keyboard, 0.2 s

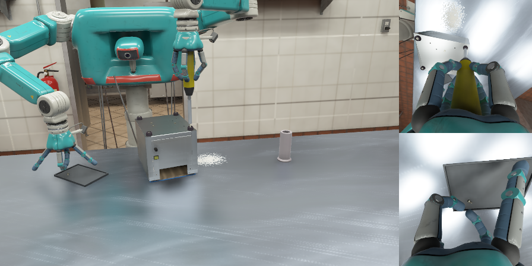R -443 442 943, 1 100 1, 17 1 -99, 7, tips 0 -11 109, 92 0 112, 0 10 108, -93 0 111. L -34 155 934, 0 100 0, 97 0 -25, 25, tips 0 19 122, 19 0 123, 0 -20 122, -19 0 123. Base. Camera 1229, -1 33 94, 100 2 0

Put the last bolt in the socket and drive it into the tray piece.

R> d1 f2 s3 q21 x6 thumb 0 2 -1 index -5 0 3 middle 0 -3 -2 ring 4 0 4 L> d1 f2 s1 x15 thumb 0 0 1
